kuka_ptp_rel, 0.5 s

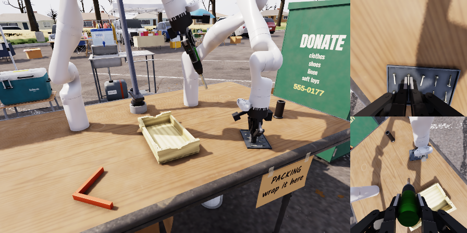R joints 55 27 20 66 -29 74 21, 421 145 363, -1 40 -92, 82 -52 -23, 33. L joints -20 52 -31 90 34 47 90, 578 346 28, 0 1 -100, -90 44 0, 2. Camera 1073 -218 460, -83 35 -43, 41 91 -4

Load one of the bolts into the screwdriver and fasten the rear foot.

R: GRIP(0.4)
L: PTP_REL {A1 -7.07, A2 -3.67, A3 -5.63, A4 2.15, A5 -6.25, A6 1.49, A7 3.51}
L: GRIP(0.0)
